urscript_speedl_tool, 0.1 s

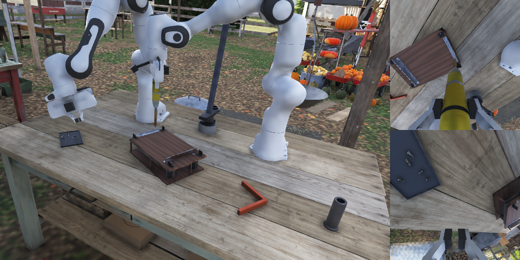R -482 512 1095, 35 92 -18, 93 -32 18, 8. L -145 339 1150, 1 100 -1, -25 1 97, 34. Camera 648, 3 43 90, 100 -8 0

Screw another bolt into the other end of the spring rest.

speedl(in_tool([0.085, -0.137, 0.036, 0.37, 0.42, -1.10]), a=5) # right
rq_move(226) # right
speedl(in_tool([-0.004, 0.000, 0.005, 0.00, 0.00, 0.00]), a=5) # left
rq_move(255) # left
